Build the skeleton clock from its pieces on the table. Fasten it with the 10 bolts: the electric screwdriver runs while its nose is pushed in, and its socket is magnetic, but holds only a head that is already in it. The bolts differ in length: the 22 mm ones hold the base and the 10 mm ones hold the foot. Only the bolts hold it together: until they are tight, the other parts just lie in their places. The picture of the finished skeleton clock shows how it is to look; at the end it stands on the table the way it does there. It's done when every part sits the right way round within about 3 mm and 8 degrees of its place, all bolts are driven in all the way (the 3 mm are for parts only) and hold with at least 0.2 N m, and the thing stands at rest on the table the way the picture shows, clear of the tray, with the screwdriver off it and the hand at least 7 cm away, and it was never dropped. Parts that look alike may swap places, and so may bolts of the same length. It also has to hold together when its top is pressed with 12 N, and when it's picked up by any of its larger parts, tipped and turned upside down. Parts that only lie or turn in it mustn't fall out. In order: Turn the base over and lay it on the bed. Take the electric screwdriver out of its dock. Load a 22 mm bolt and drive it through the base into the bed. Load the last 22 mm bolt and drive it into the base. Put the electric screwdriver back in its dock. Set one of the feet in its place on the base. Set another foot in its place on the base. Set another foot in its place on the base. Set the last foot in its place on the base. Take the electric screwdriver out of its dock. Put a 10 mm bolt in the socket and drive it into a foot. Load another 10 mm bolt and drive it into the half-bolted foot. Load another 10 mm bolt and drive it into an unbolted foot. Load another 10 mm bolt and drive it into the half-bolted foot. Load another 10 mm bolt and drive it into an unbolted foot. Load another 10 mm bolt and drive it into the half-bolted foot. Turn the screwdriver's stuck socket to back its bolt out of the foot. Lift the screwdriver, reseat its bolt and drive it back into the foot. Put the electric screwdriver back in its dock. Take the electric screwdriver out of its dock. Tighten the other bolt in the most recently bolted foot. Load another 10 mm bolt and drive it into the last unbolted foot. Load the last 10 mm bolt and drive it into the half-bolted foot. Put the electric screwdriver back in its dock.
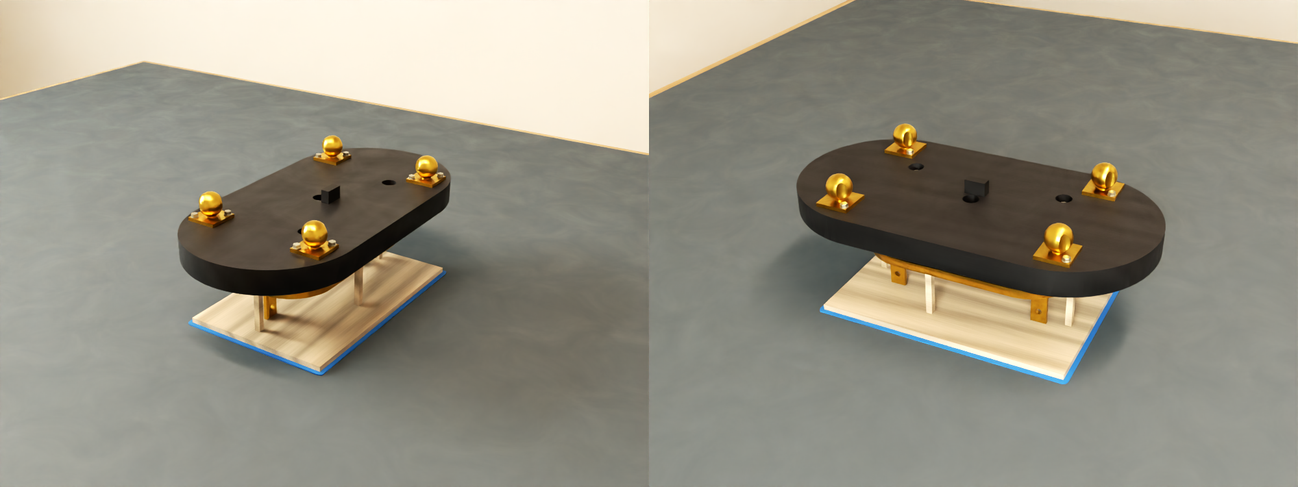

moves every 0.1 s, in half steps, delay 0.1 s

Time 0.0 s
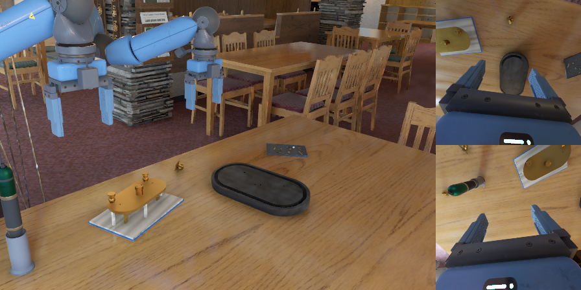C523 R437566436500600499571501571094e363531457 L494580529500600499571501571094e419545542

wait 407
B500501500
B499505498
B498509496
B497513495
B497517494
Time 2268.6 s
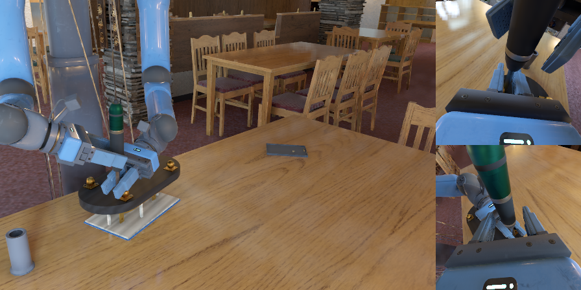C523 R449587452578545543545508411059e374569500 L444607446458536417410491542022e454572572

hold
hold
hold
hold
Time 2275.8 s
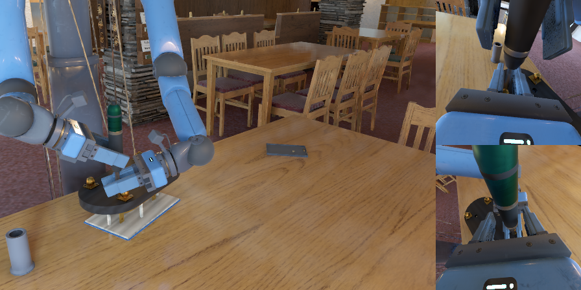C523 R450588453576550541545505411059e374570502 L440606450410526464461492592022e468557539

hold
hold
hold
hold
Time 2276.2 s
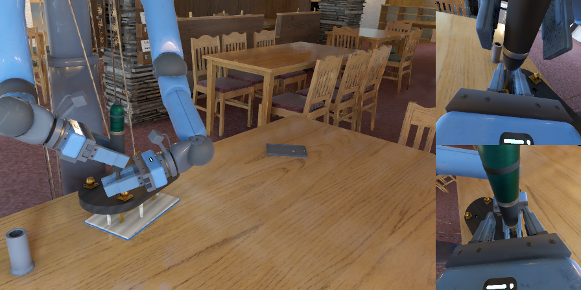C523 R450588453576550541545505411059e374570502 L440606450410526464461492592022e468557539

hold
hold
hold
hold
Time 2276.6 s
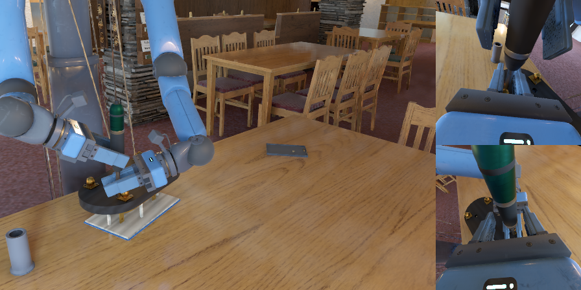C523 R450588453576550541545505411059e374570502 L440606450410526464461492592022e468557539

hold
hold
hold
hold
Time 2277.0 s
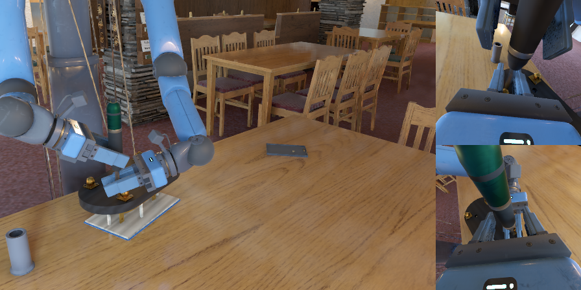C523 R450588453576550541545505411059e374570502 L440606450410526464461492592022e468557539

hold
hold
hold
hold
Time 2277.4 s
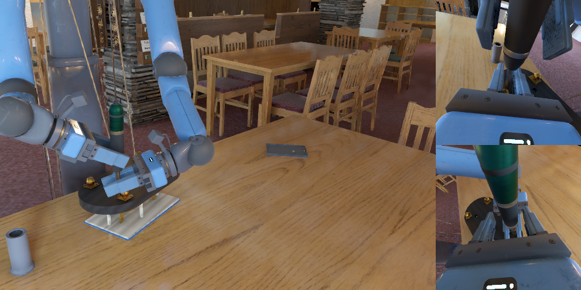C523 R450588453576550541545505411059e374570502 L440606450410526464461492592022e468557539

hold
hold
hold
hold
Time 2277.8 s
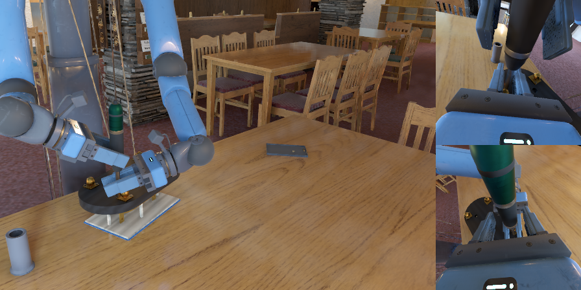C523 R450588453576550541545505411059e374570502 L440606450410526464461492592022e468557539

hold
hold
hold
hold
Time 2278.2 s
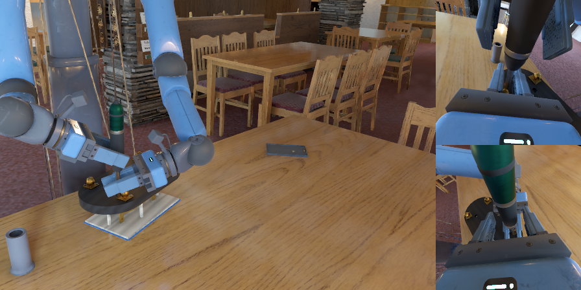C523 R450588453576550541545505411059e374570502 L440606450410526464461492592022e468557539

hold
hold
hold
hold
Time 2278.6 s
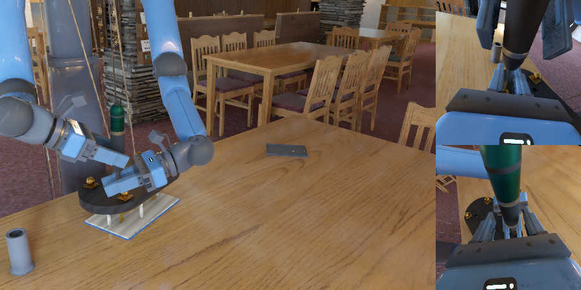C523 R450588453576550541545505411059e374570502 L440606450410526464461492592022e468557539

hold
hold
hold
hold
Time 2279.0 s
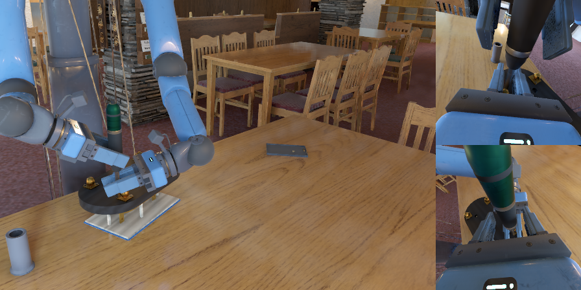C523 R450588453576550541545505411059e374570502 L440606450410526464461492592022e468557539

hold
hold
hold
hold
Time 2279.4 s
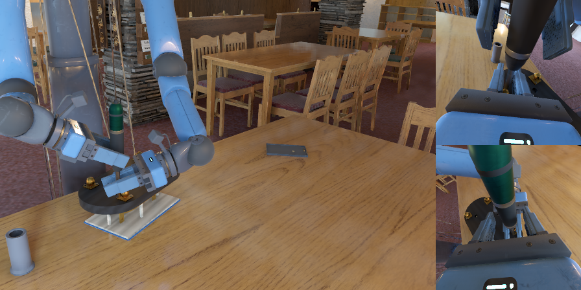C523 R450588453576550541545505411059e374570502 L440606450410526464461492592022e468557539

hold
hold
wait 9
L500500500500498500505
L501500496500486498500
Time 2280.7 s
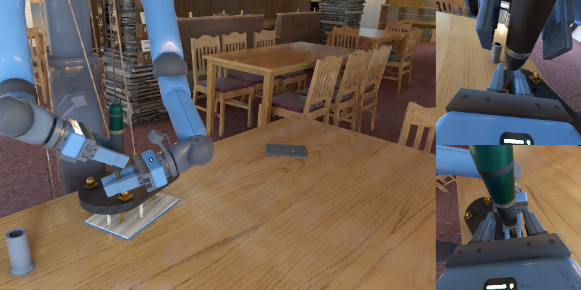C523 R450588453576550541545505411059e374570502 L440606450410526464460492591022e468557539

L503500493502474498500
L503500493502470498500
L505498493500468500500
L505500493500468500497
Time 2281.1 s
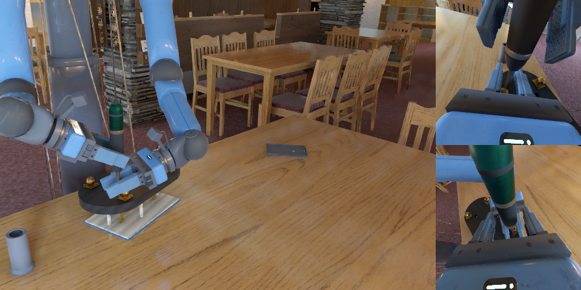C523 R450588453576550541545505411059e374570502 L441606448419528448444492583027e465563548

L505500493502468498500
L507500493502468498500
L508500497502468498500
L508500497502466500500
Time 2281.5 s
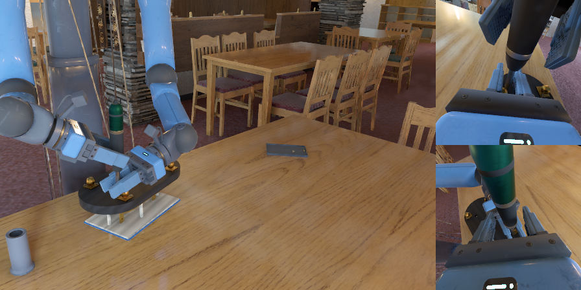C523 R450588453576550541545505411059e374570502 L442606447434529431426491567024e460569560

L508500497500468498500
L508500497500468498500
L508500497502470498500
L506500497502482500500
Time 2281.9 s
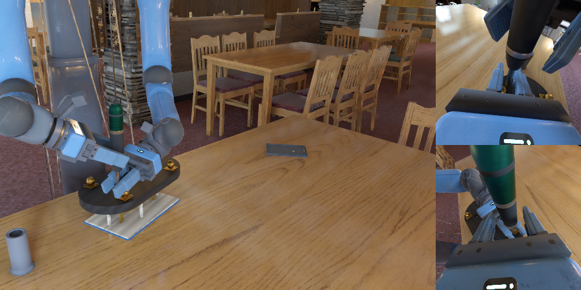C523 R450588453576550541545505411059e374570502 L444607446453531417412491547024e455572570

L502500500500494500500
hold
L500500500
hold
L500500500500500500496
